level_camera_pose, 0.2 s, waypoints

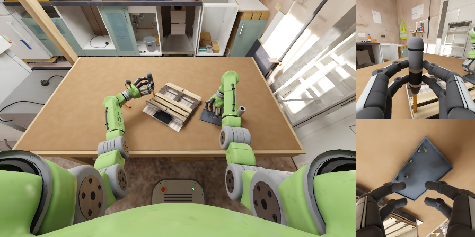R 216 667 454, -18 97 -16, 35 -9 -93, 34, tips 18 -25 130, 18 25 131, -18 25 130, -18 -25 130. L -177 541 605, 76 -2 64, 64 1 -76, 22, tips 18 19 145, 18 -19 146, -18 -19 145, -18 20 146. Base. Head 0 58. Camera 1465, 0 85 53, 100 0 0
R554667364482597484535491407034t500500500i500500500m500500500r500500500 L456635401576498564564501424022t500500500i500500500m500500500r500500500 B500500500 E500500

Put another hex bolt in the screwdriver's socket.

Rt500500501 L456637401577499564564501423007t500471486i501542474m501542475r501455470
